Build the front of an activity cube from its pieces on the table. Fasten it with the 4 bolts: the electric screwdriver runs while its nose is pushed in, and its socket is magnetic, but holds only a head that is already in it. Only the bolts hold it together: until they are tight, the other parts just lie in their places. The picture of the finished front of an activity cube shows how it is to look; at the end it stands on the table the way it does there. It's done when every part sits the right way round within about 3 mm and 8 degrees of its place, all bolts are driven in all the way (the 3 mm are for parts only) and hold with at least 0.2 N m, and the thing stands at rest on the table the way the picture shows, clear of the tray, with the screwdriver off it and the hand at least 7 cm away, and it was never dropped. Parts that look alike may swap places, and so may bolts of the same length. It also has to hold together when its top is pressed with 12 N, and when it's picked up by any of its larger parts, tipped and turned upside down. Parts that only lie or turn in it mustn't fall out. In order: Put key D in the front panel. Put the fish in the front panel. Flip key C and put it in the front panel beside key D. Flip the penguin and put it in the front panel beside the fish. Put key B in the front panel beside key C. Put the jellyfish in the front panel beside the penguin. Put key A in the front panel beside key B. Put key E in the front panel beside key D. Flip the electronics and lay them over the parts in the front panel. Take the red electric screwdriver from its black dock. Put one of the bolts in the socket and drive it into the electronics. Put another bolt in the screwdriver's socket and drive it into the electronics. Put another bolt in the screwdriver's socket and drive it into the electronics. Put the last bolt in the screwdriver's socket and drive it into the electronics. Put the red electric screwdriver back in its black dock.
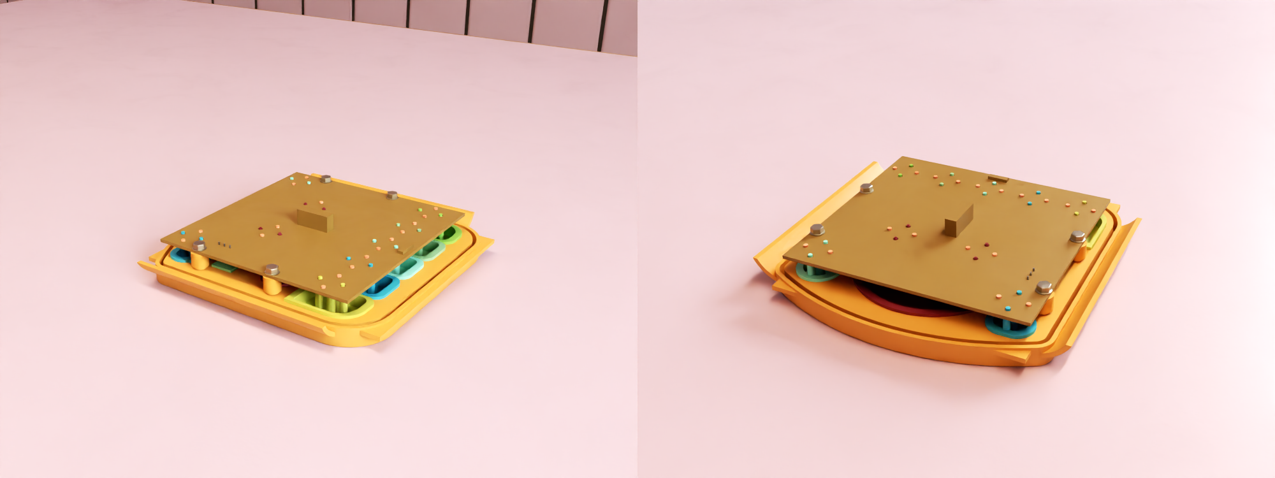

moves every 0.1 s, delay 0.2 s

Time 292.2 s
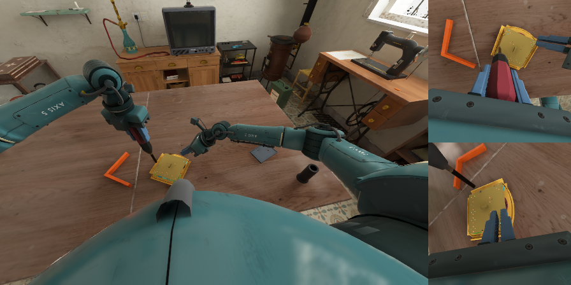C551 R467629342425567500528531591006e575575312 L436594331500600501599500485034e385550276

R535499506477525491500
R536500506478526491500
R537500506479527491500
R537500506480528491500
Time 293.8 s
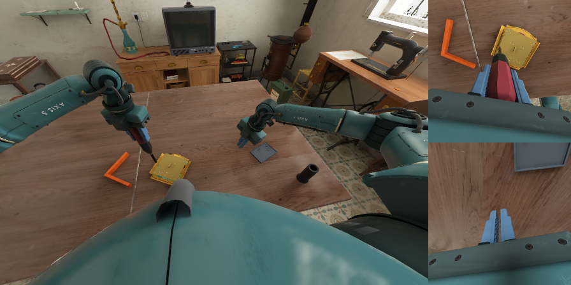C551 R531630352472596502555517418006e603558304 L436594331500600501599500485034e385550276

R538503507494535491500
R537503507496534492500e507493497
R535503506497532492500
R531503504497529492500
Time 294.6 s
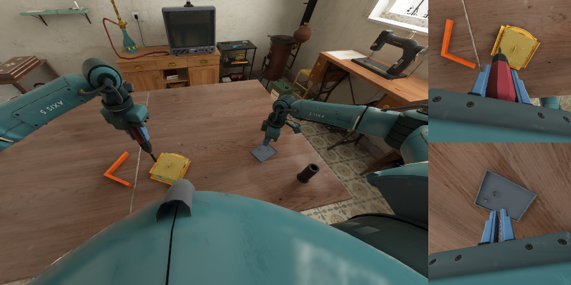C551 R561633357497600501466500406006e608554301 L436593331500600501599500485034e385549276

R501509500
R500504500
hold
hold
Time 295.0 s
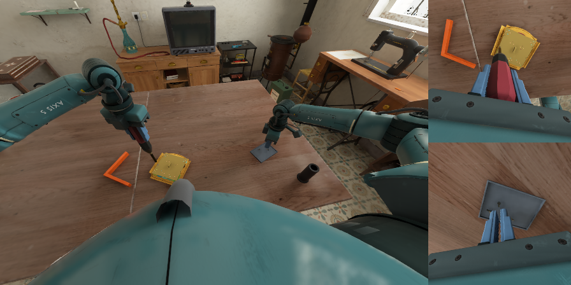C551 R564638357500600500457500409006e607556301 L436593331500600501599500485034e385549276

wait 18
R500501500
R499503500
R500504499
R500504499
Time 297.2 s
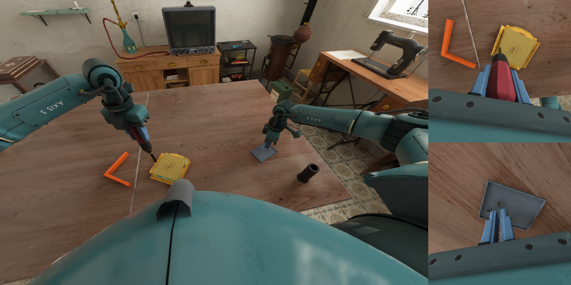C551 R564638357500600500458500409006e607556301 L436593331500600501599500485034e385550276

R500504500
R500504500
R500504500
R500504500
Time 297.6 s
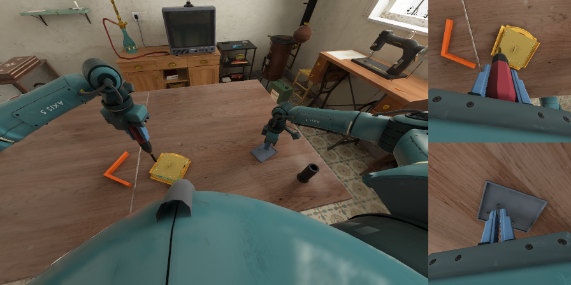C551 R564640357500600500458500409006e606557302 L436593331500600501599500485034e385550276

R500505500
R501506500
R501506500
R500504500
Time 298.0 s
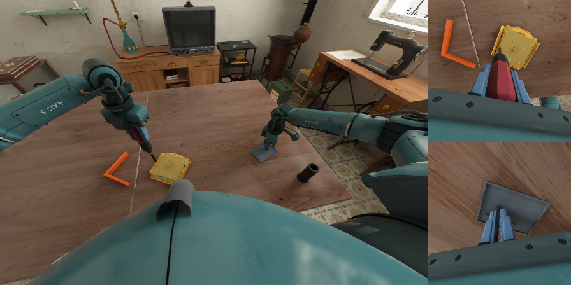C551 R564642357500600500458500409006e606558302 L436593331500600501599500485034e385549276

R500503500
R500503500
R500500500
hold
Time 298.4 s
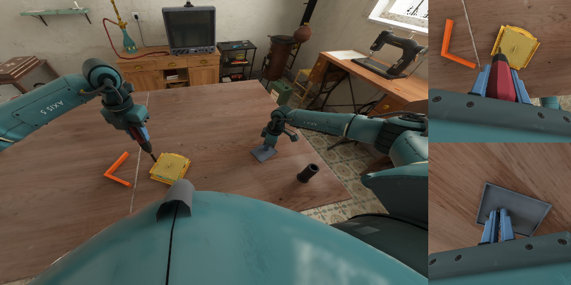C551 R564644357500600500458500409006e605559302 L436593331500600501599500485034e385550276

hold
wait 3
R500500500500500500494
hold
hold
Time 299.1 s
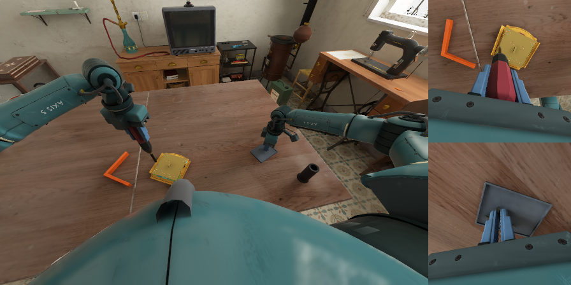C551 R564644357500600500458500409006e605559302 L436593331500600501599500485034e385550276

hold
hold
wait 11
R500494500 L505497500
R500487499500498501500 L511495501
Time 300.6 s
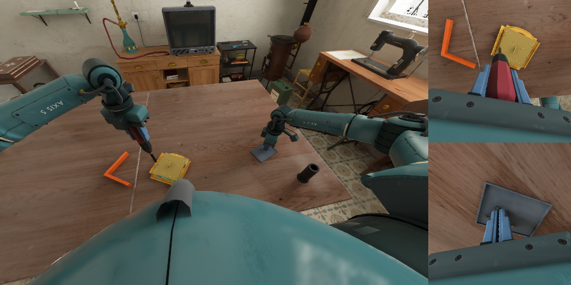C551 R564644357500600500458500409002e605559302 L436593331500600501599500485034e385550276

R495480498501491503500 L520491502
R487476497502481506500 L527489503
R480479496503473509500 L535487504
R477487494504469511500 L540485505e526490523
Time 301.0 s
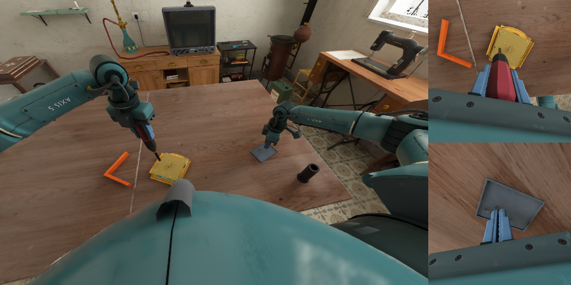C551 R562637357497600501467500406002e607557301 L442591332500600501599500485034e388549279

R477492493505468512500 L543484505e528482524
R476493493506467512500 L544484505500500500500
R476494493507467511500 L543484505
R476494494509468511500 L543483505500500500500e535484519
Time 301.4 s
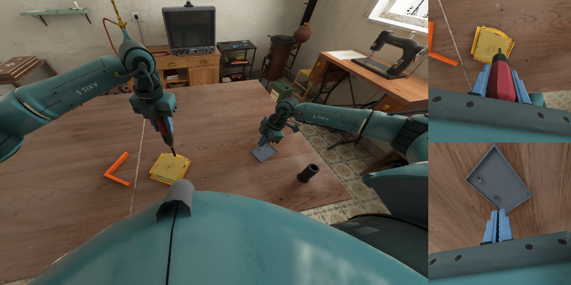C551 R552631354479598503513505401002e610554299 L460585334500600501599500485034e399544289

R477496493510469512500 L539486505e531478515
R477496493512469512500 L533488504500500500500
R476496494514469512500 L524491502
R475497494515469512500 L516493501
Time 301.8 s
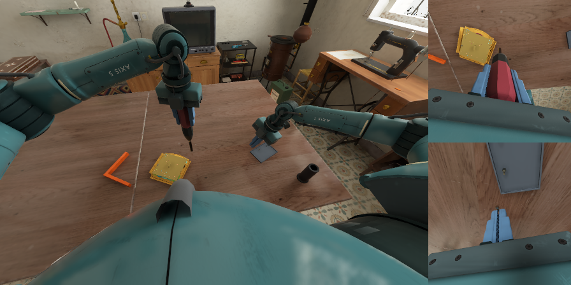C551 R541629351462592502555524420002e611556297 L478579337499600500599501485034e413538297

R476497493516471511500 L508495501
R476497493518471511500
R477497494519472512500
R477498494520473512500
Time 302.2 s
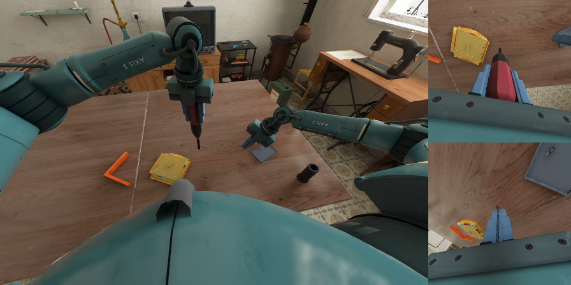C551 R531628348446584502577551461002e611559296 L484577337500600500599500485034e420535299

R477498494522474512500
R477498493523475512500
R478499492524476512500
R478499493524478512500
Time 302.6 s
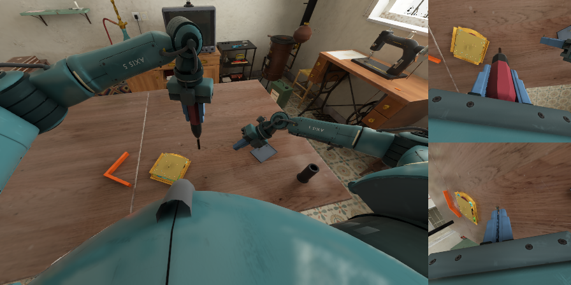C551 R521627346431572501572569511002e610564295 L484577337500600500599500485034e420535299

R477499494526479512500
R477498494527480512500
R477498494528481512500
R478497494529482512500
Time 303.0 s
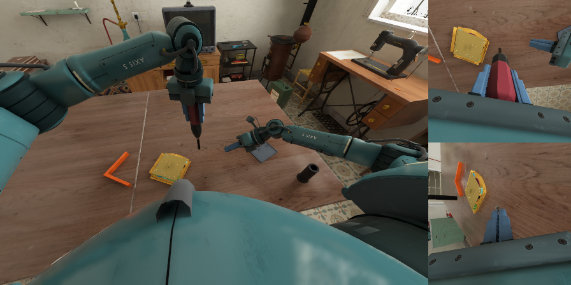C551 R511626343419558501548566557002e607571292 L484577337500600500599500485034e420535299

R478497493530483512500
R478496493530485512500
R476495493530487512500
R476496494528488511500
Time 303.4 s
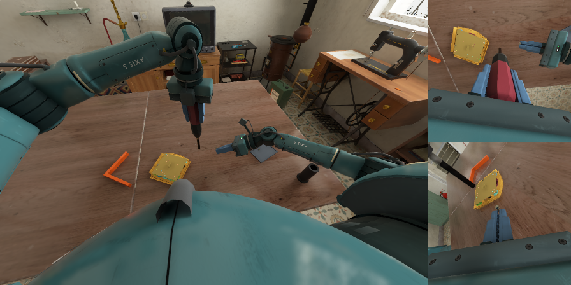C551 R501625340409542500518539590002e603581289 L484577337500600500599500485034e420535299

R475496495522491509500
R475496496515494506500
R479497497508497503500
R484498499
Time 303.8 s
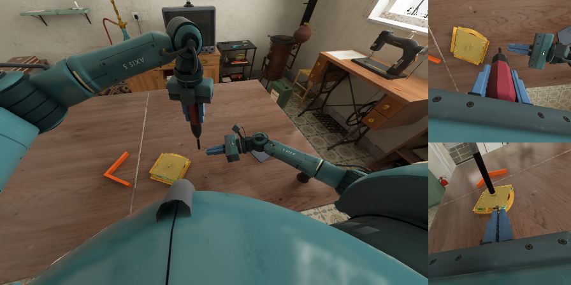C551 R490623338404528499500505600002e595591286 L484577337500600500599500485034e420535299

R491499500
R497498500
hold
hold
